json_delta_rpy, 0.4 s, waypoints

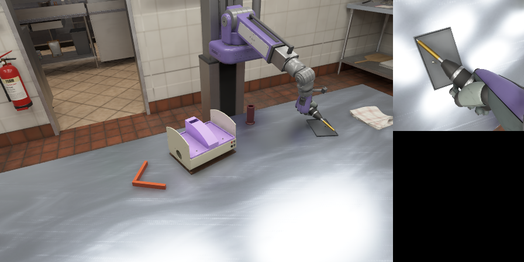R 552 164 39, -17 81 -57, 6 -57 -82, 0, tips 36 65 102, 19 31 75, 6 29 74, -8 26 68, -19 29 65. Base. Camera 1470 -762 711, -80 27 -53, 35 93 -6

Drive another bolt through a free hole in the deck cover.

{"arm": {"position": {"x": -2.3, "y": -15.6, "z": 16.4}, "rotation": {"roll": -1.0, "pitch": 0.9, "yaw": 0.7}, "thumb": {"thumb_x": -2.0, "thumb_y": 6.0, "thumb_z": -4.0}, "index": {"index_x": 0.8, "index_y": 0.0, "index_z": -19.8}, "middle": {"middle_x": 0.4, "middle_y": -0.5, "middle_z": -1.9}, "ring": {"ring_x": -1.0, "ring_y": 1.1, "ring_z": -12.0}, "little": {"little_x": 3.9, "little_y": 0.7, "little_z": -2.0}}, "base": {"forward": 0.1, "left": 0.1, "turn_left": 0.0}}
